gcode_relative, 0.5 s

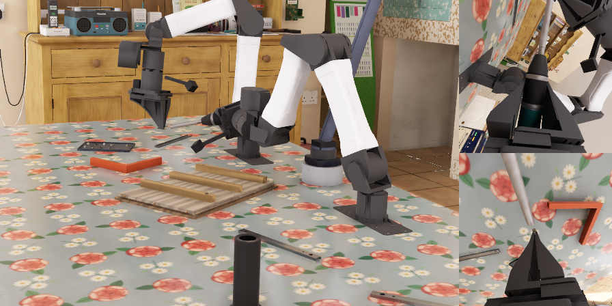R 299 -335 96, 10 4 -99, 74 66 10, 1. L 186 -217 129, -20 -98 4, 32 -3 95, 34. Camera 938 1542 473, -40 -89 -22, -92 40 2

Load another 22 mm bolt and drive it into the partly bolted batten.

T1 G91 G1 X-11.5 Y9.4 Z4.0 A0.0 B-0.3 C0.4 S0.0
T2 G91 G1 X0.0 Y0.0 Z0.0 A0.0 B0.0 C0.0 S24.4
